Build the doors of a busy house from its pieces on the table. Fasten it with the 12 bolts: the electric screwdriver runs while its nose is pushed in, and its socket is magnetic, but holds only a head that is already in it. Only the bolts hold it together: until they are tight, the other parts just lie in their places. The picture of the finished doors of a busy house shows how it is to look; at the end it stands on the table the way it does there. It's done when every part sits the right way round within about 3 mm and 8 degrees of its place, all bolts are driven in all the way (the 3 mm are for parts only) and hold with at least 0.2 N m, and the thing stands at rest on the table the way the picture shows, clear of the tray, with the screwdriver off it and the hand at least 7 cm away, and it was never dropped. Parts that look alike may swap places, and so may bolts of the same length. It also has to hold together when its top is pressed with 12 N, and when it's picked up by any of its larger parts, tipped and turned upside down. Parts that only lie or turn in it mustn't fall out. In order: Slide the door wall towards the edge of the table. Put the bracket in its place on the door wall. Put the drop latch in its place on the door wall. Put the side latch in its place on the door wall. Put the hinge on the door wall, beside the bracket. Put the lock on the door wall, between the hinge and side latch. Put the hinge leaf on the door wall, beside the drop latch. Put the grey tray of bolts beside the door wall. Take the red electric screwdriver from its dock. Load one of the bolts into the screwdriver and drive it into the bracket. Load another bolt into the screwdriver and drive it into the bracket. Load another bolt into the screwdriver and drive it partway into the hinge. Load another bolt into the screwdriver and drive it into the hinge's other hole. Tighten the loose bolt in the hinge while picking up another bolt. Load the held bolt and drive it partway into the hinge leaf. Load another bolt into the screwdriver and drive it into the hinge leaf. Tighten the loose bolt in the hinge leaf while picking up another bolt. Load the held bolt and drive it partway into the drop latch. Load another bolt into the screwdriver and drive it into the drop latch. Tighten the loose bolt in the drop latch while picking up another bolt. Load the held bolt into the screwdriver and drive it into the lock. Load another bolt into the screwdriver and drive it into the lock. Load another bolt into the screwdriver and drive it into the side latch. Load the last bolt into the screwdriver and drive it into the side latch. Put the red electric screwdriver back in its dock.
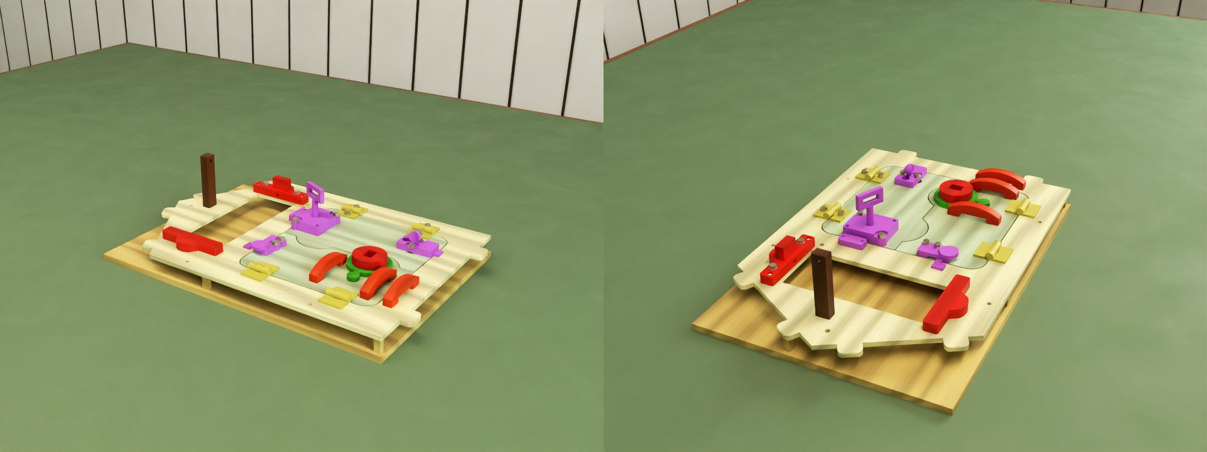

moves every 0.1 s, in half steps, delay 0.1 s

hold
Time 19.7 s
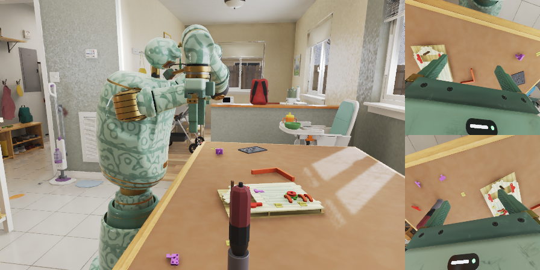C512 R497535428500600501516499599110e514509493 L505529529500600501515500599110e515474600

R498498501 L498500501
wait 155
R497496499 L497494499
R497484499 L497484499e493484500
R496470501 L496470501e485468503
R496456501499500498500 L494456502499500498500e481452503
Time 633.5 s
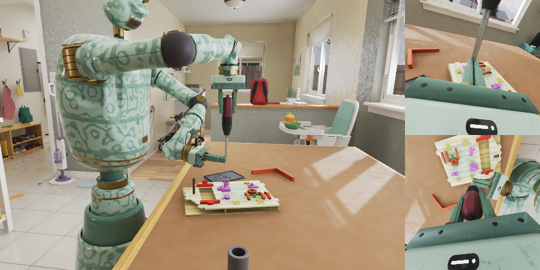C512 R524531487499600499401499489034e485484426 L524576487594508467467500406002e497531559

hold
hold
hold
hold
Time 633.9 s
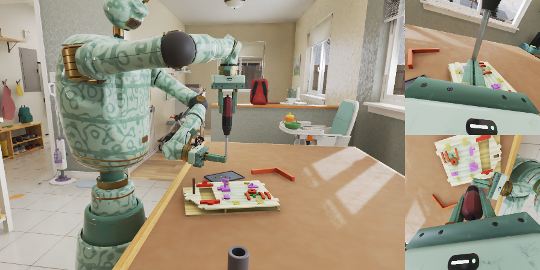C512 R524531487499600499401499489034e485484426 L523576487594508467467500406002e497531559

hold
hold
hold
hold
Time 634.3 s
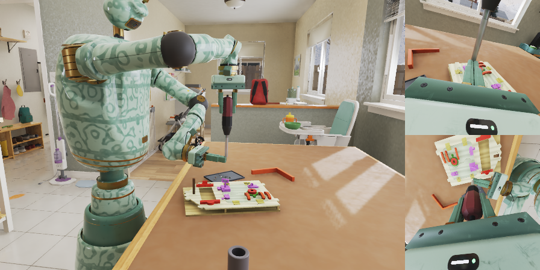C512 R524531487499600499401499489034e485484426 L523576487594508467467500406000e497531559

hold
hold
R497506499
R498504501
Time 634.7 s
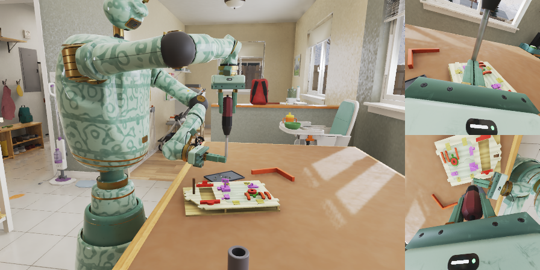C512 R524531487499600499401499489034e485484426 L523576487594508467467500406001e497531559

hold
hold
L500496500
hold
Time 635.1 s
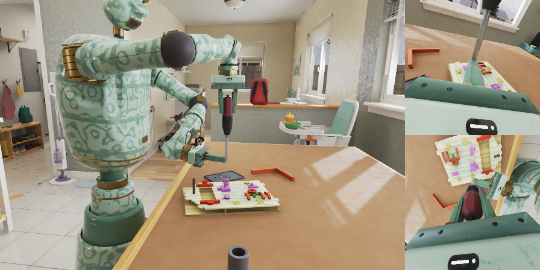C512 R524531487500600499401500489034e485484426 L523576487594508467467500406000e497531559

hold
hold
hold
hold
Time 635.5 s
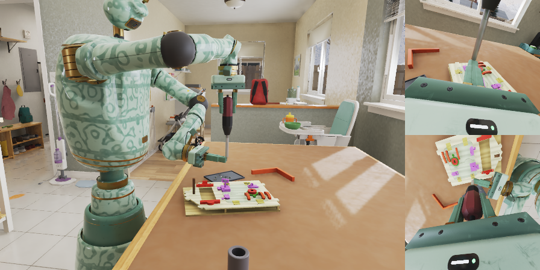C512 R524531487500600499401500489034e485485426 L523576487594508467467500406000e497531559

hold
hold
hold
hold
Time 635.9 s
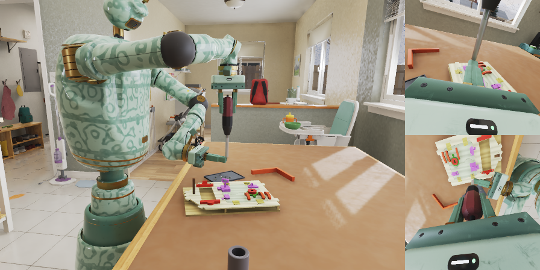C512 R524531487500600499401500489034e485485426 L524576487594508467467500406000e497531559

hold
hold
hold
hold
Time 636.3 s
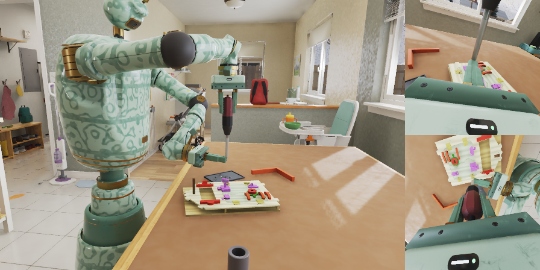C512 R524531487500600499401500489034e485485426 L524576487594508467467500406000e497531559

hold
hold
hold
hold
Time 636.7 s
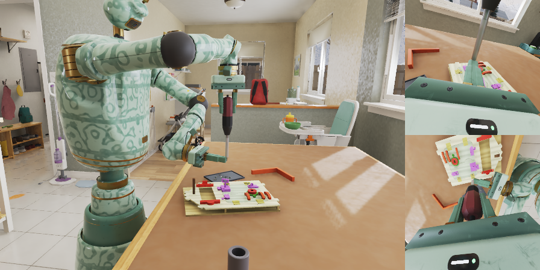C512 R524531487500600499401500489034e485485426 L524576487594508467467500406000e497531559

L498496501499500498516
hold
hold
hold
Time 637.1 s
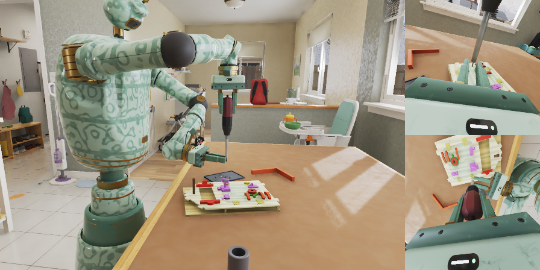C512 R524532487500600499401500489034e485485426 L524575487594507467467500406016e497531560

hold
R497492499 L496500501
R499486498 L491500501
R506480501 L484500506495500503500
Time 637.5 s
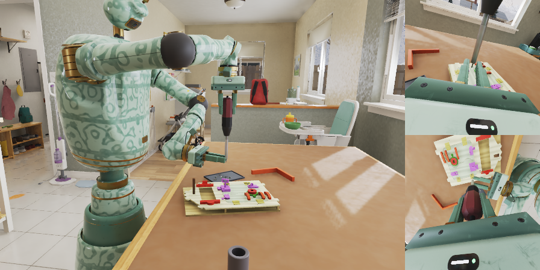C512 R524532487500600499401499489034e485485426 L523575487594507467467500406016e497531560

R515478504 L479500509489498509500
R536492510 L484500516473496521500
R558510514 L493502519456492535500e502506535
R572530517 L503508522439486546500
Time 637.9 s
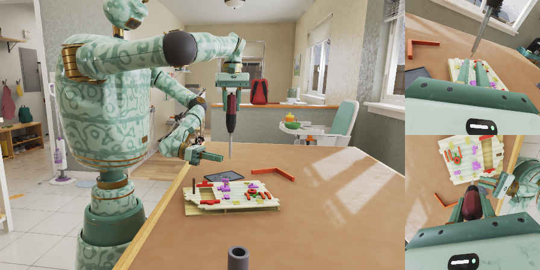C512 R529530488499600499401499489034e486484429 L520576489594513468470484406016e496533563

R574542518 L506510520429480555500e499508549
R558554514 L507510522425474557500
R537560509 L507508522427470556500
R517562503 L507510522430466557500e489516548
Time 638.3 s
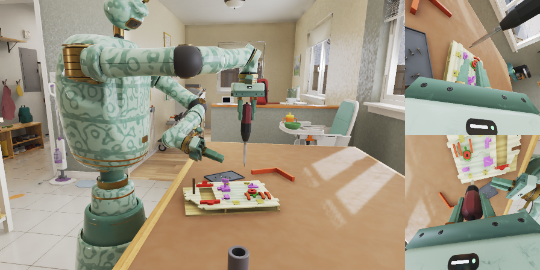C512 R543540491499600499401499489034e489490441 L522578493589534471501433425016e496535573

R504558499 L506508520431462556500
R500546500 L506508520435456553500
R500528500 L504508521437452554496e475524531
R498512501 L506508523439446553500
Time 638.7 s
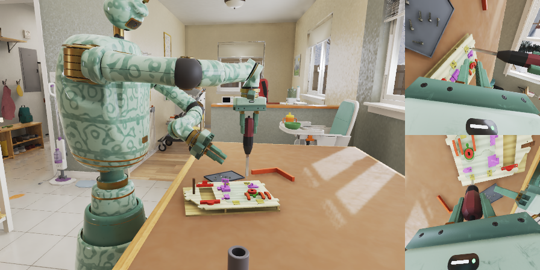C512 R544551491500600499401500489034e489498443 L523579497580555474548417471016e492540582

L504506521442442551488
L504508521447438550500e471530510
L504506521449436549500
L504506521453430548500
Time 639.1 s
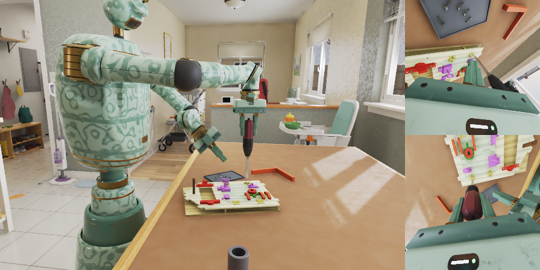C512 R544552491500600499401500489034e489499443 L525581503563575479576446537000e485547586

L503506522457428548500e471530486
L503506522461424546500
L503506522466422542500
L503504522470418542500e478522464
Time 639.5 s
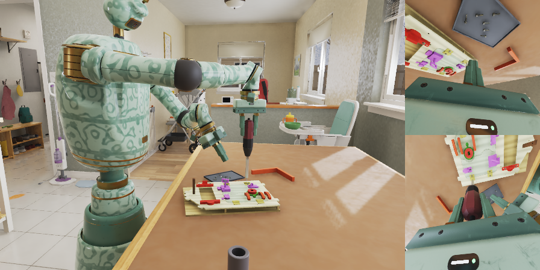C512 R544552491500600499401500489034e489499443 L526582507547587484559482579000e480551584

L500504522475416541500
L500504522479414541500
L503504522484412537500
L503502522490410536500
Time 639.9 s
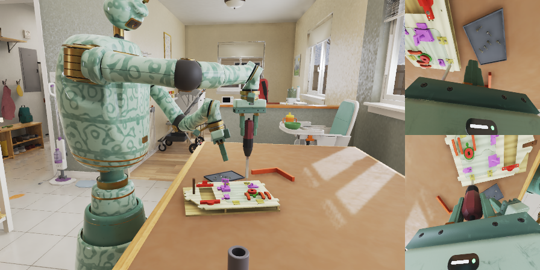C512 R544552491500600499401500489034e489499443 L526584511526596491503509600000e476556575

L503502522493410533500e494498448
L504508524498414530500
L508516526501424526500
L508534526503444519500
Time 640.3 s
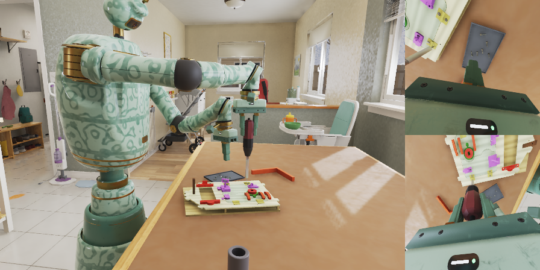C512 R544552491500600499401500489034e489499443 L527585516506600498443506582000e474556565

L508548526502466511500
L506556520502484503500
L503558512
L501544504
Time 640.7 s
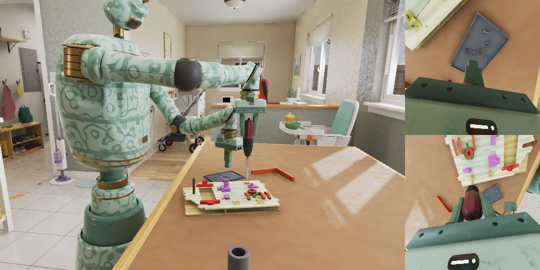C512 R544552491500600499401500489034e489499443 L529596521499600500426499567000e474556564

L498528501
L499512498
hold
L500498500
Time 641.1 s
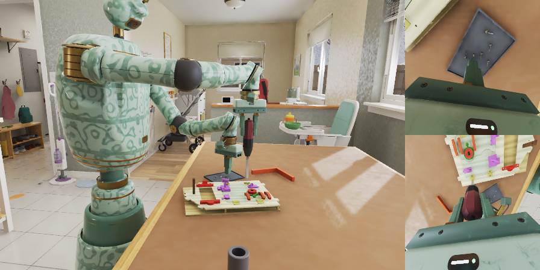C512 R544552491500600499401500489034e489499443 L529601521499600500426499567000e474556566

hold
hold
hold
hold
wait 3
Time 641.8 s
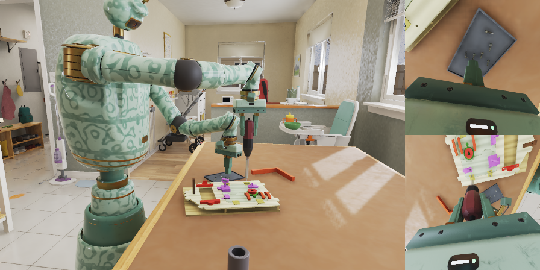C512 R544552491500600499401500489034e489499443 L529601521499600500426500567000e474556566

hold
R500498500
R498500501
R498504501
R497506499
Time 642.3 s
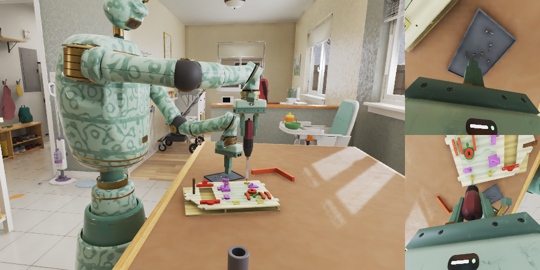C512 R545553491500600499401500489034e489500443 L529601521499600500426500567000e474556566

R499506498
R498496501
hold
hold
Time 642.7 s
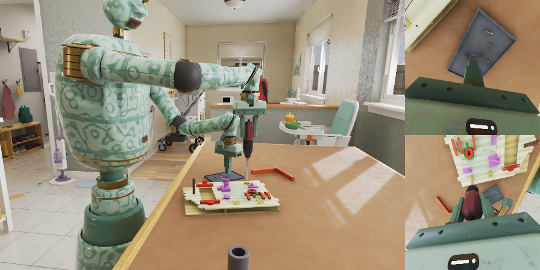C512 R544554491500600499401500489034e489500443 L529601521499600500426500567000e474556566

hold
hold
hold
hold
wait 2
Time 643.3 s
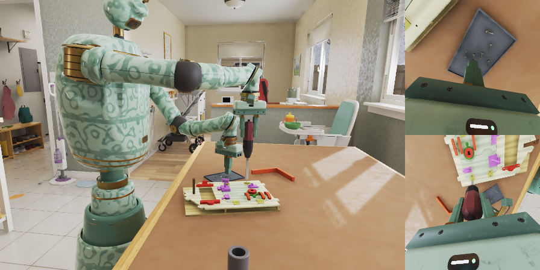C512 R544554491500600499401500489034e489500443 L529601521499600500426500567000e474556566

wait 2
R499496498
hold
R501498497
hold
R500500500
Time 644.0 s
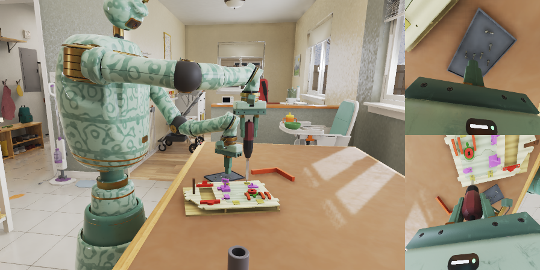C512 R545554491500600500401500489034e489500443 L529601521499600500426500567000e474556566

hold
R499498503
hold
R497498502
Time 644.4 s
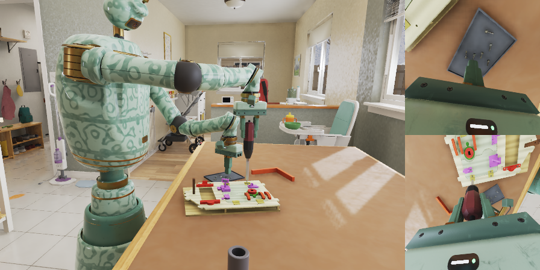C512 R545555491500600499401499489034e489501444 L529601521499600500426500567000e474556566

R496500501
R496500501
R497498499
R496498498
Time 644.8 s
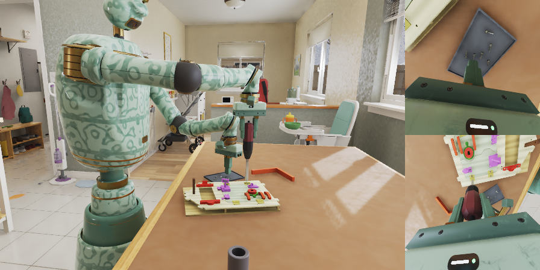C512 R544555491500600499401500489034e489501443 L529601521499600500426500567000e474556566

R498500497
hold
R501500497
hold
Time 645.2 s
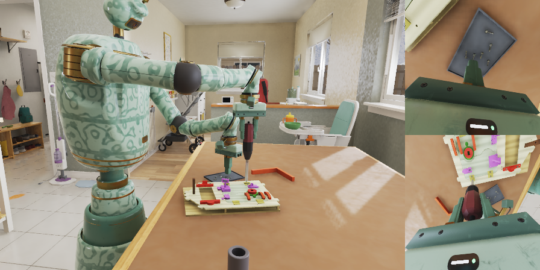C512 R544556491500600500401500489034e489501443 L529601521499600500426500567000e474556566

R500500500
hold
R498500501
hold
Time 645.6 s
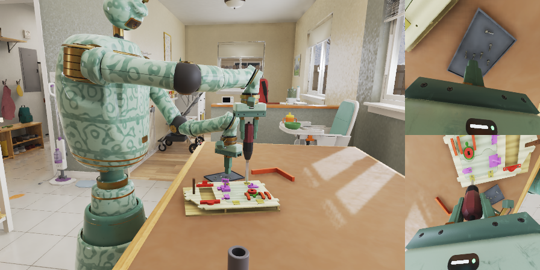C512 R544556491500600500401499489034e489501443 L529601521499600500426500567000e474556566

hold
hold
Re497520507
hold
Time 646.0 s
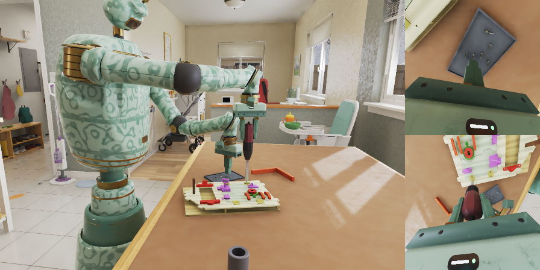C512 R544556491500600499401500489034e489501443 L529601521499600500426500567000e474556566

hold
hold
hold
hold
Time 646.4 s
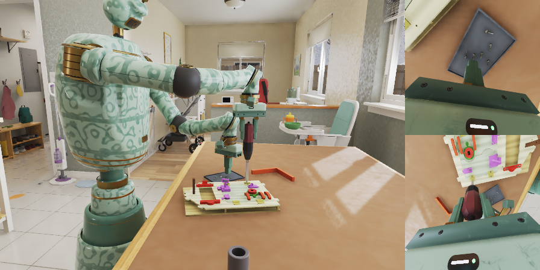C512 R544556491500600499401500489034e488504444 L529601521499600500426500567000e474556566

hold
R497498499
R494498502
R494498499
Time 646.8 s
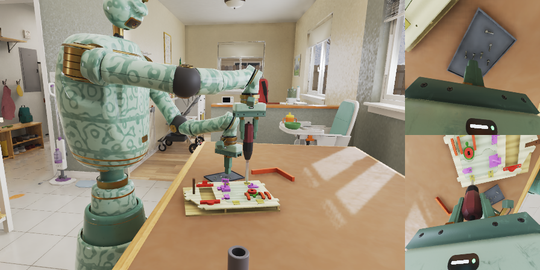C512 R544556491500600499401500489034e488504443 L529601521499600500426500567000e474556566

hold
R499496498
R502496499
hold
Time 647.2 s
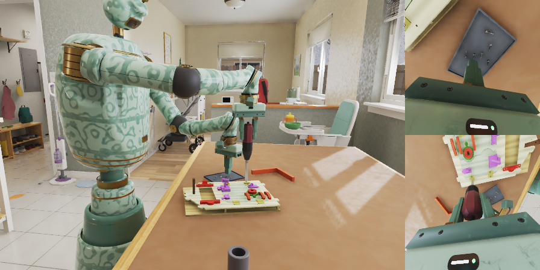C512 R544556491500600500401500489034e488504443 L529601521499600500426500567000e474556566

R500498500
R501498502
hold
R499498503
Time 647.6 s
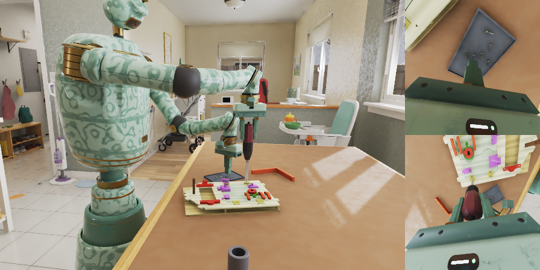C512 R544556491499600500401499489034e488504444 L529601521499600500426500567000e474556566

hold
R497498502
R496498501
hold
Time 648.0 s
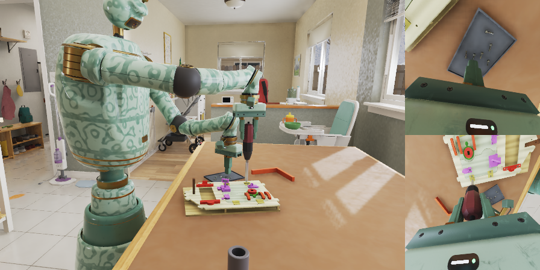C512 R544556491500600499401500489034e489504444 L529601521499600500426500567000e474556566

R496498498
hold
R499498498
hold
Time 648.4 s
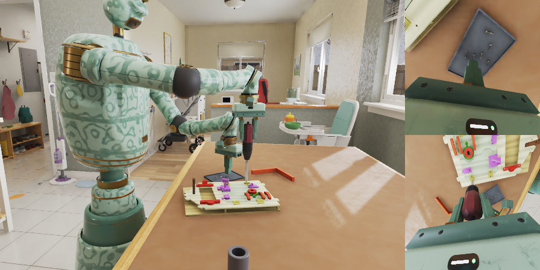C512 R544556491500600500401500489034e488504443 L529601521499600500426500567000e474556566

hold
hold
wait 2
Re502512506
hold
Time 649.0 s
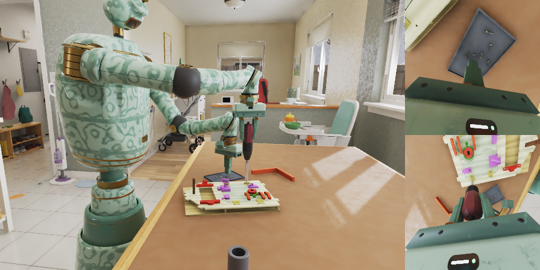C512 R544556491500600500401500489034e488504443 L529601521499600500426500567000e474556566

hold
R500500500
R500502500
R497504499
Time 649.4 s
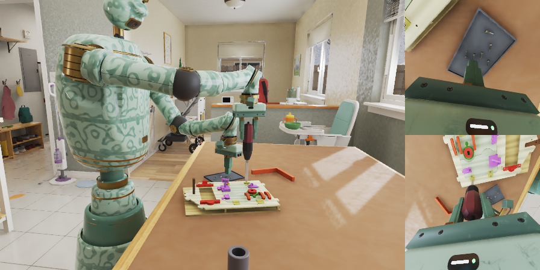C512 R544556491500600500401500489034e488506444 L529601521499600500426500567000e474556566

R497506499
R499506498
R500506500
R500506500
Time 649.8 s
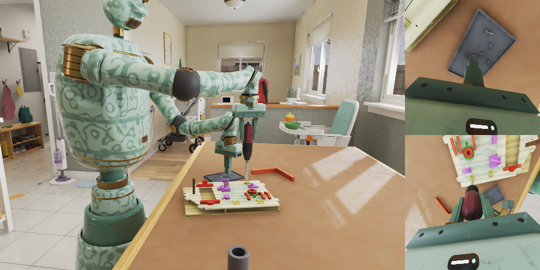C512 R544556491500600500401500489034e488506444 L529601521499600500426500567000e474556566

hold
R499506498
hold
R499508498
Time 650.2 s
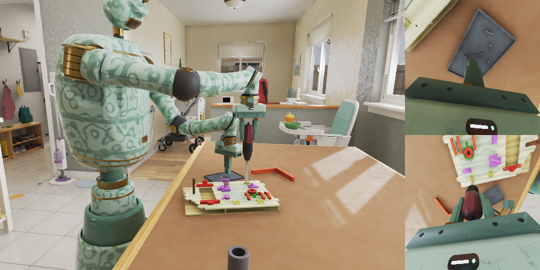C512 R544557491500600499401500489034e488506444 L529601521499600500426500567000e474556566

hold
hold
hold
hold
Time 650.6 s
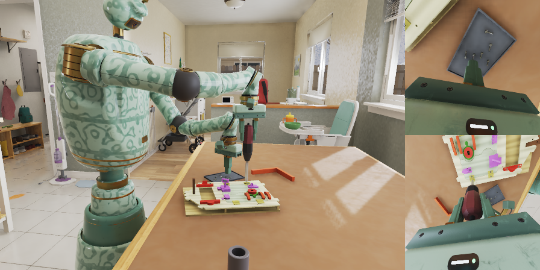C512 R544557491500600500401500489034e488506444 L529601521499600500426500567000e474556566

hold
hold
hold
hold
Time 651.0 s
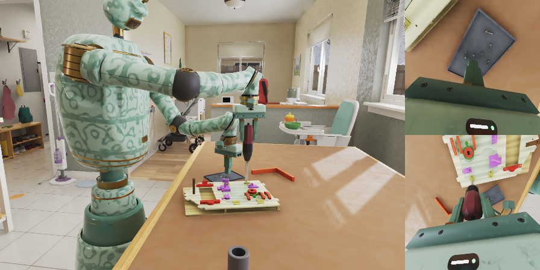C512 R544557491500600500401500489034e488506444 L529601521499600500426500567000e474556566

R497506499
hold
R499508498
hold
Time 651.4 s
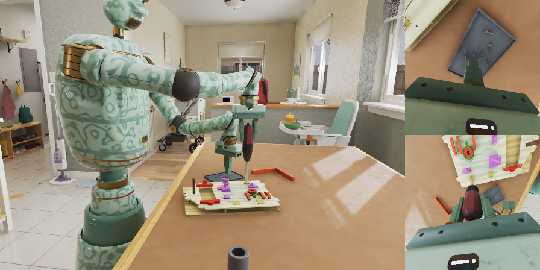C512 R544557491500600499401500489034e488507444 L529601521499600500426500567000e474556566

hold
hold
hold
R500508500
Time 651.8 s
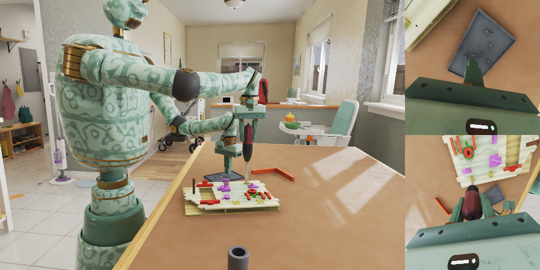C512 R544557491500600500401500489034e488507444 L529601521499600500426500567000e474556566

hold
hold
hold
hold
